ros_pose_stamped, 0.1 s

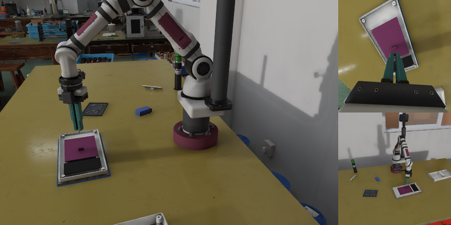R 419 24 873, -1 -1 -100, -92 40 0, 5. Camera 314 918 1303, -20 -89 -41, -97 22 0
pose: {position: {x: 0.4188, y: 0.0240, z: 0.8734}, orientation: {x: 0.550, y: -0.835, z: 0.003, w: 0.008}}
gripper: {position: 0.0046}

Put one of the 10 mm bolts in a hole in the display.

pose: {position: {x: 0.4453, y: 0.0619, z: 0.8434}, orientation: {x: 0.568, y: -0.823, z: -0.001, w: -0.001}}
gripper: {position: 0.0000}
